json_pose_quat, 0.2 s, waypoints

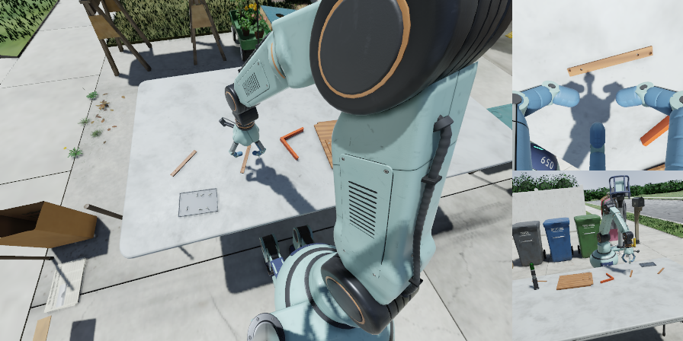R 417 135 99, 0 0 -100, 33 -94 0, 44, tips 0 -30 133, 26 15 133, -26 15 133. Base. Head -14 62. Camera 41 194 650, 46 -11 -88, -24 -97 0
{"arm": {"position": [0.417, 0.135, 0.099], "rotation": [0.000, 0.986, 0.167, 0.001], "gripper": 0.044, "thumb": [0.000, -0.030, 0.133], "index": [0.026, 0.015, 0.133], "middle": [-0.026, 0.015, 0.133]}, "base": [0.000, 0.000, 0.000], "head": [-0.245, 1.081]}

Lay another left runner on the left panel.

{"arm": {"position": [0.414, 0.138, 0.093], "rotation": [0.000, 0.980, 0.197, 0.001], "index": [0.026, 0.015, 0.132]}, "head": [-0.247, 1.079]}
